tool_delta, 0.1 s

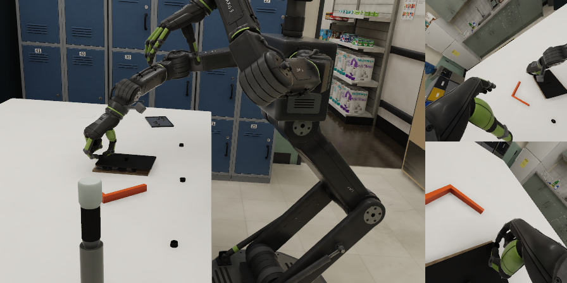R -309 471 1182, 1 100 0, -75 0 -66, 5, tips 18 33 106, 18 61 107, 7 45 63, -11 43 56, -22 42 51. L -87 139 1043, 0 100 0, 98 0 21, 96, tips 15 12 123, 21 -106 124, 4 -106 125, -13 -107 122, -28 -104 102. Base. Camera 507, 2 31 95, 100 -7 0

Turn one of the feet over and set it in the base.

R499501511500500500495t500504498i501495498m500500500r500500500l501499501 L500500500 B500500500
